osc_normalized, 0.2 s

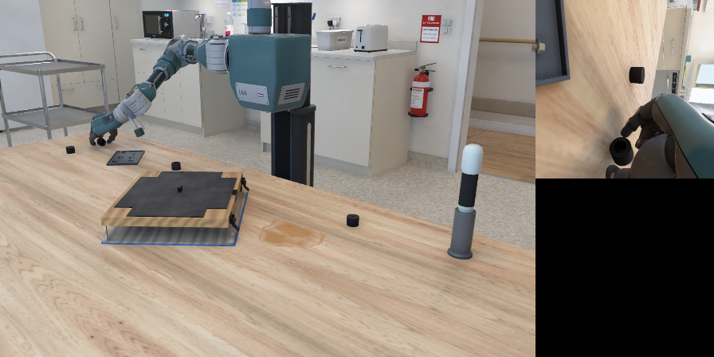R 316 -546 15, -17 -68 -71, 97 -24 0, 24, tips 15 20 125, 15 73 126, 7 44 74, -10 40 66, -21 39 59. Base. Camera 1149 1107 472, -67 -66 -32, -70 71 -1

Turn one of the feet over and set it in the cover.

[-0.008, 0.006, 0.008, -0.018, 0.001, -0.014, 0.73, -0.001, 0.058, 0.000, 0.000, -0.056, 0.000, 0.000, 0.000, 0.000, 0.000, 0.000, 0.000, 0.000, 0.000, 0.000, 0.000, 0.000, 0.000]
